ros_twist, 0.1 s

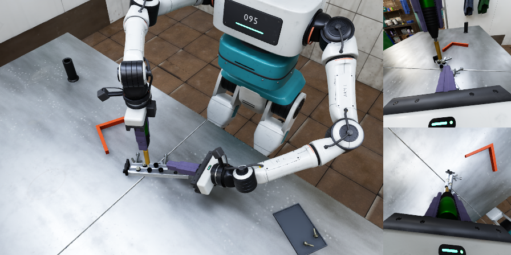R 594 -71 944, 0 0 -100, -85 -53 0, 36. L 558 -1 830, 16 -91 -38, -99 -17 0, 0. Base. Camera 1000 405 1723, -52 -38 -76, -60 80 1

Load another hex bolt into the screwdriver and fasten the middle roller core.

right_twist: {linear: {x: -0.002, y: -0.001, z: -0.004}, angular: {x: 0.00, y: 0.00, z: 0.00}}
right_gripper: {position: 0.000}
left_twist: {linear: {x: -0.013, y: -0.011, z: -0.040}, angular: {x: 0.26, y: 0.07, z: 0.01}}
left_gripper: {position: 0.000}
cmd_vel: {linear: {x: 0.000, y: 0.000}, angular: {z: 0.00}}
